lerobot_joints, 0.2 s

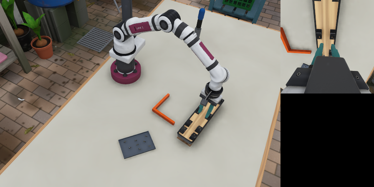R joints 11 50 72 -23 69 -105, 487 -110 852, -3 -5 -100, 97 -23 -1, 27. Camera 539 -804 1764, -31 55 -78, 87 49 1
{"j1.pos": 11.3, "j2.pos": 50.4, "j3.pos": 71.8, "j4.pos": -22.6, "j5.pos": 69.0, "j6.pos": -105.2, "grip.pos": 34}

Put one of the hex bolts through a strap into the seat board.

{"j1.pos": 14.9, "j2.pos": 46.7, "j3.pos": 78.0, "j4.pos": -25.7, "j5.pos": 67.0, "j6.pos": -100.5, "grip.pos": 27}
